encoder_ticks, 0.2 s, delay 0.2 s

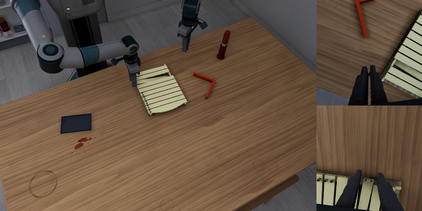R joints 81 2 -99 95 -100 81 10, 507 111 46, 0 1 -100, -99 11 0, 36. L joints 69 68 -65 114 -95 98 75, 516 416 167, 0 0 -100, 51 -86 0, 6. Torso joints 681. Base. Camera 1363 -197 1133, -50 27 -82, 46 89 2
2970,2076,917,3128,909,2967,2166,36,2833,2817,1312,3350,967,3168,2904,6,681,0,0,2048

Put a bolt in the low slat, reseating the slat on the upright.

2967,2076,915,3125,907,2965,2164,36,2833,2817,1312,3350,967,3168,2904,3,681,0,0,2048
